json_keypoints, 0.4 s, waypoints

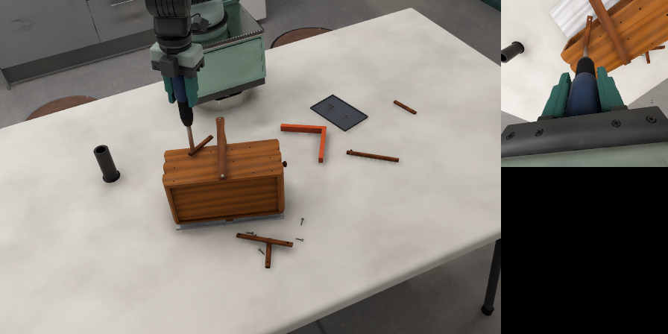R 401 -193 316, 1 -6 -100, 68 73 -4, 36. Camera 1240 -337 920, -67 22 -70, 39 92 -8
{"arm": {"points": [399.9, -185.6, 436.1, 381.7, -213.6, 317.5, 419.5, -172.6, 315.2]}}

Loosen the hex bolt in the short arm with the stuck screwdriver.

{"arm": {"points": [405.3, -177.4, 422.8, 393.4, -196.7, 304.5, 407.0, -182.0, 302.5]}}
